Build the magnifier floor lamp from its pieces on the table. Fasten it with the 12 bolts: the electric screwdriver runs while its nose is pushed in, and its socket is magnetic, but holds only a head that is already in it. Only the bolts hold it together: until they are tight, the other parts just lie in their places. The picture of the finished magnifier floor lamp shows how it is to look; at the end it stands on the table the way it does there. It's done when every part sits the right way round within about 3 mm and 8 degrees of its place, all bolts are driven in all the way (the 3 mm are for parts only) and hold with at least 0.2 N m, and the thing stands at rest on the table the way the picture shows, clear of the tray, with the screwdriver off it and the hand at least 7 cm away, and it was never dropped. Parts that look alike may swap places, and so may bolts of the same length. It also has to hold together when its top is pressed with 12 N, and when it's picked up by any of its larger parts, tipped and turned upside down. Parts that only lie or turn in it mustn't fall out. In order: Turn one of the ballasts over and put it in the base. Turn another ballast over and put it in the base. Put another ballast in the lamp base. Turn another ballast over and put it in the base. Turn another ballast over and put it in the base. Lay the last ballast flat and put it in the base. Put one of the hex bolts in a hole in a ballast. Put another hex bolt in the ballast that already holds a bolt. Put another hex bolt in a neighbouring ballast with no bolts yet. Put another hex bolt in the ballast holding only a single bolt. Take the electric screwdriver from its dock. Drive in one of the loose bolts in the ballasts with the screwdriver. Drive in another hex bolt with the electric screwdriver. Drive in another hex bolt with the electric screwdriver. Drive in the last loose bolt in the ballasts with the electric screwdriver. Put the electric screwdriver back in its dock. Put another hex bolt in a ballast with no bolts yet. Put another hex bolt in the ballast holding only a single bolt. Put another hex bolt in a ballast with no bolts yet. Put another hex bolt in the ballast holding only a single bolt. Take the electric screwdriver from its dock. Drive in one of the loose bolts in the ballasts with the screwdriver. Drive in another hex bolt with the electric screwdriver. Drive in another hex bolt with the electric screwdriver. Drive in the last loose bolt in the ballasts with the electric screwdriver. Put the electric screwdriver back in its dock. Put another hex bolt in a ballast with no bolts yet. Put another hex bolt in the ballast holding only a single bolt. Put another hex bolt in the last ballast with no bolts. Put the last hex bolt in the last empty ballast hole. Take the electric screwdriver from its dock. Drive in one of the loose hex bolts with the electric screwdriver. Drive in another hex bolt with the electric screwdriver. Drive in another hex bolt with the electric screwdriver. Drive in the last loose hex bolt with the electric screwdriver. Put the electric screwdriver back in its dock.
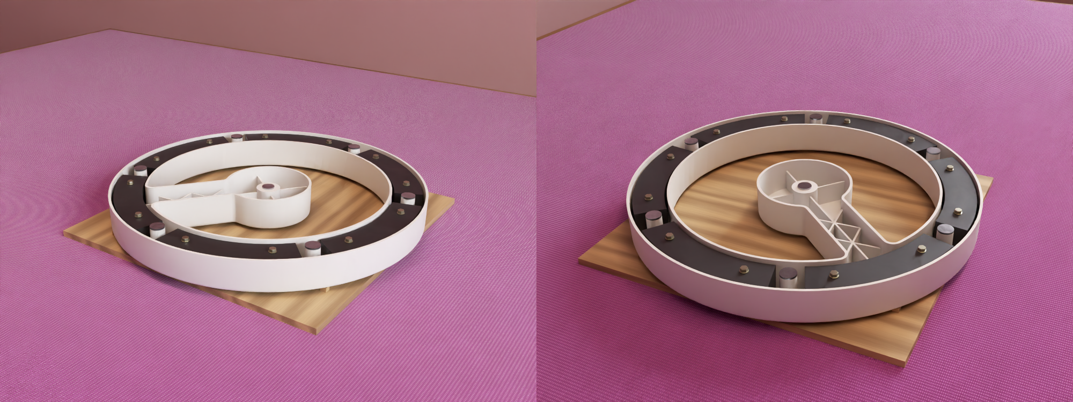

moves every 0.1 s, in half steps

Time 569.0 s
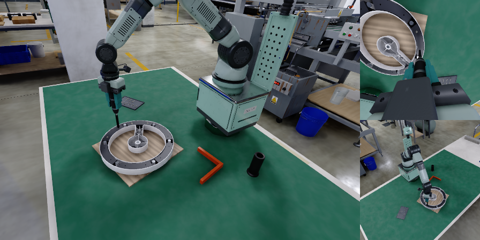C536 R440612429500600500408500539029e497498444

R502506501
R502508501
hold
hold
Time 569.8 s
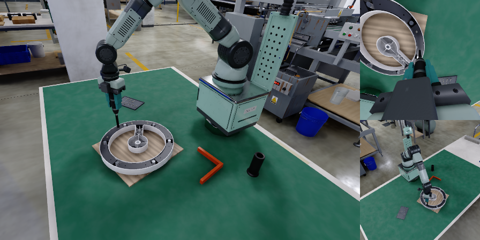C536 R440613429500600500408500539029e497498444

hold
hold
hold
R502508501
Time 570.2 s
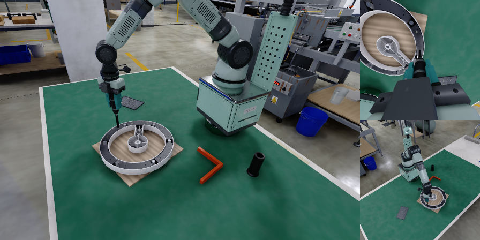C536 R440613429500600500408500539029e497498444

hold
hold
hold
hold
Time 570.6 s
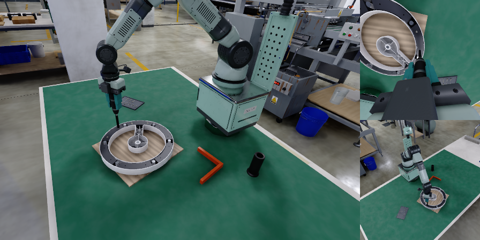C536 R440613429500600500408500539029e497498444

hold
hold
R502508501
hold
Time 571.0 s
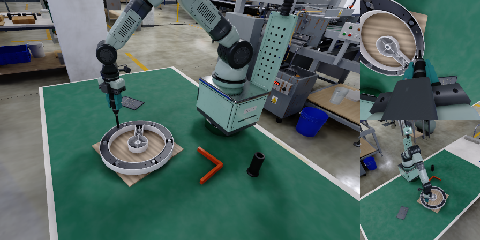C536 R440613429500600500408500539029e497498444

hold
hold
hold
R500508500
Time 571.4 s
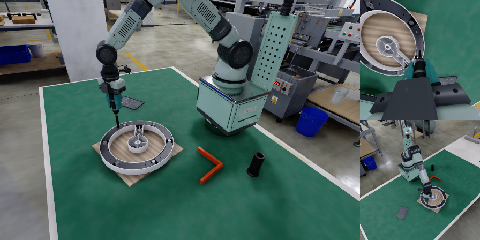C536 R440614429500600500408500539029e496498444

hold
hold
R502506501
hold
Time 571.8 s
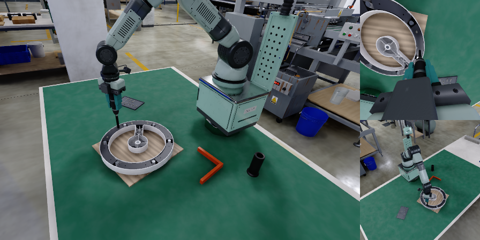C536 R440614429500600500408500539029e496499444

hold
hold
R502508501
hold
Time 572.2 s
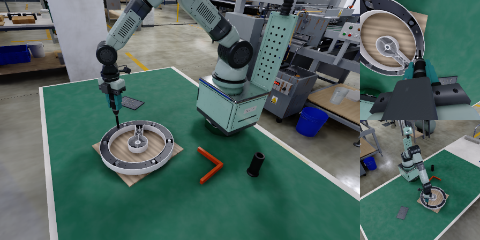C536 R440614429500600500408500539029e496499444

hold
hold
R502508501500502500500
hold
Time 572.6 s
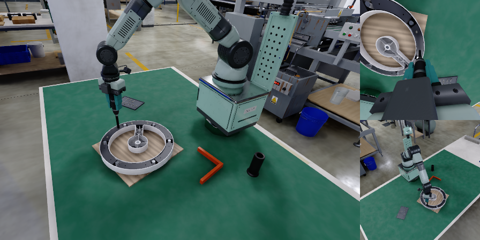C536 R440614429500600500408500540029e496499444

hold
hold
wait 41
R502504501
R502502501
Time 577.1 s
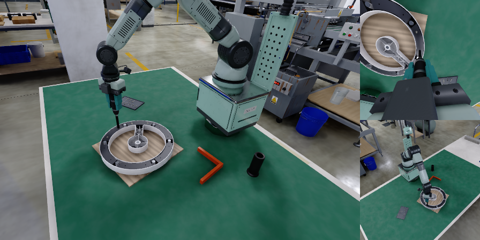C536 R440614429500600500408500540029e496498444

R502496501
R503488499
R514478497
R527466491
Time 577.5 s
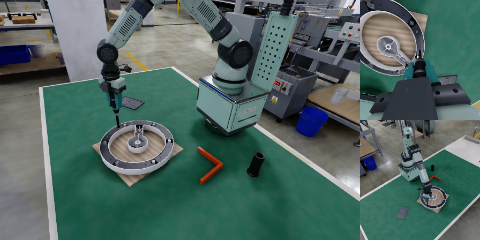C536 R441612429499600500408499540029e498497444

R546464485
R564466476
R580468472
R592470469
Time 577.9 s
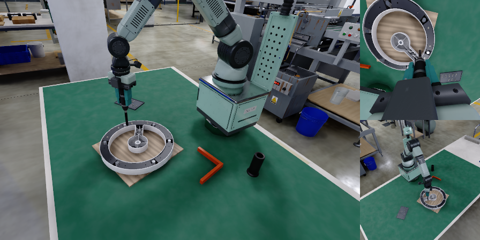C536 R454604424499600500408499540029e508487443

R594474470
R597474467
R599476468
R596478469
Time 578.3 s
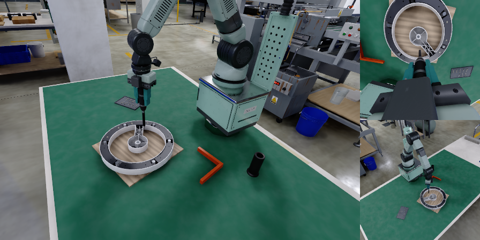C536 R474599417499600500408499540029e522479441

R599478468
R596480469
R596482469
R596484469
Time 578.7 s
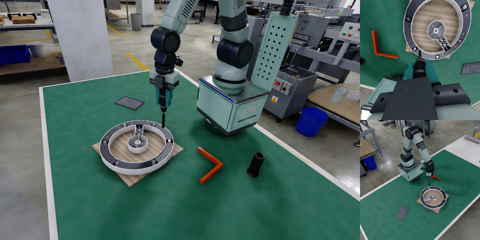C536 R495595410499600500408499540029e535472441

R597484467
R598484465
R600486466
R597488467
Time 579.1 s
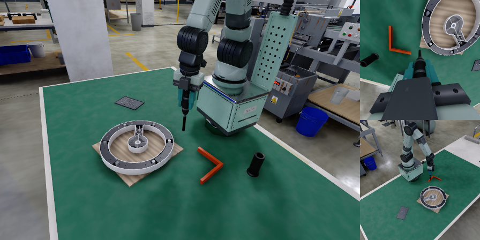C536 R516592403499600500408499540029e547469442

R601488466
R599490468
R599492468
R600494466
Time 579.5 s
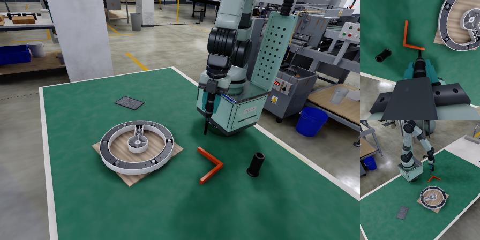C536 R537590396499600500408499540029e555467443

R600496464
R596496464
R597496467
R599498468
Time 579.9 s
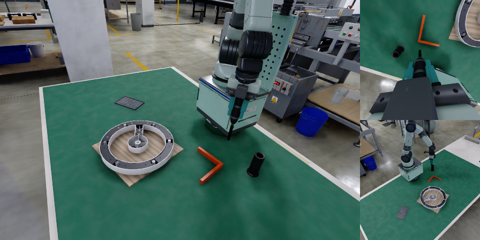C536 R559590389499600500408499540029e560468440

R597502467
R596506464
R584512469
R568518476
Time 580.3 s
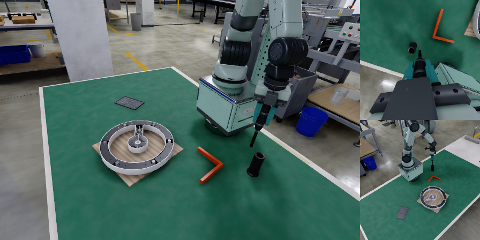C536 R578591382499600500408500540029e564470433

R551522482
R530524487
R513520494
R503514499
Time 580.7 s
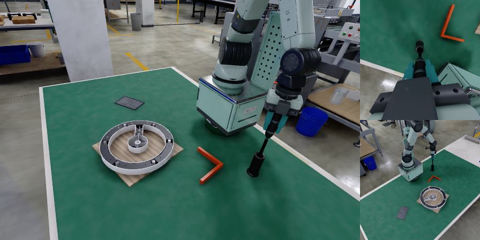C536 R586596379500600500408500540029e567473425

R500506500
hold
R500498500499500502500
hold
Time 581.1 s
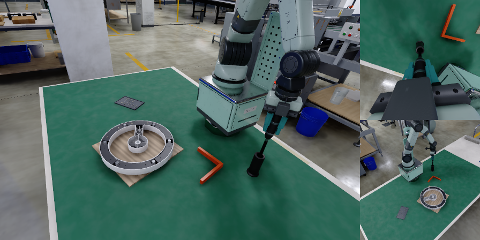C536 R586597379499600499408500540029e567473425

hold
hold
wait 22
R500504500
R500510500
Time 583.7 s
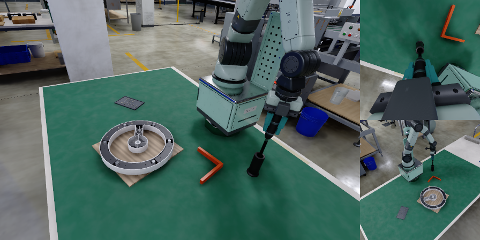C536 R586597379499600499408499540029e567473424

R499522502
R502536501
R502546501
R500550500
